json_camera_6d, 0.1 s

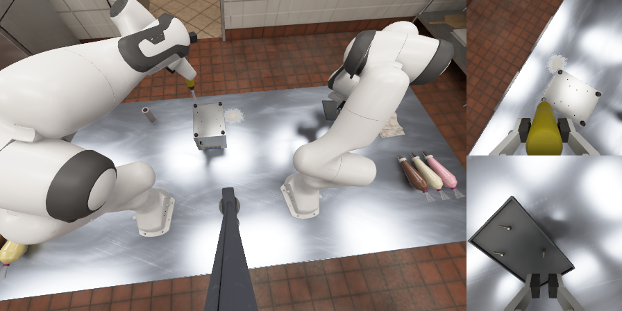R 632 -281 1026, 0 39 92, 77 59 -25, 10. L -187 -352 699, 36 9 93, 60 74 -31, 32. Camera 889, 0 -39 -92
{"right": {"position": [0.632, -0.281, 1.026], "rotation": [0.643, -0.704, 0.302, 0.766, 0.591, -0.254], "gripper": 0.010}, "left": {"position": [-0.187, -0.352, 0.699], "rotation": [0.717, -0.664, -0.214, 0.595, 0.742, -0.308], "gripper": 0.032}}

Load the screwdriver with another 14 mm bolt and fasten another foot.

{"right": {"position": [0.632, -0.280, 1.026], "rotation": [0.647, -0.701, 0.300, 0.763, 0.594, -0.255], "gripper": 0.010}, "left": {"position": [-0.187, -0.352, 0.699], "rotation": [0.717, -0.664, -0.214, 0.595, 0.742, -0.308], "gripper": 0.000}}
